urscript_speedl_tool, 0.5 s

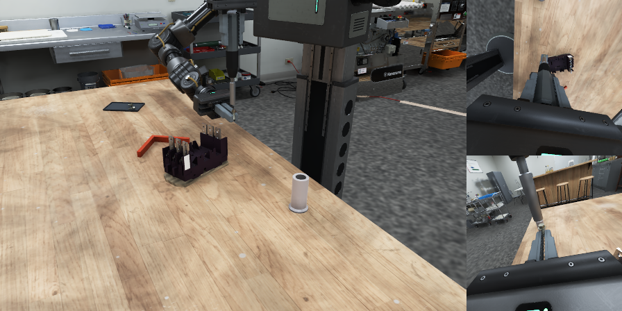R -6 370 983, 54 15 -83, -84 0 -54, 5. L -4 168 981, 0 100 0, -91 0 -42, 29. Base. Camera 540, 0 44 90, 100 1 0

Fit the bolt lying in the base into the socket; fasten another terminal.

speedl(in_tool([0.000, 0.000, 0.000, 0.00, 0.00, 0.00]), a=5) # right
rq_move(255) # right
speedl(in_tool([0.016, -0.002, 0.013, 0.00, 0.00, 0.00]), a=5) # left
rq_move(255) # left
set_base([0.000, 0.000, 0.000])
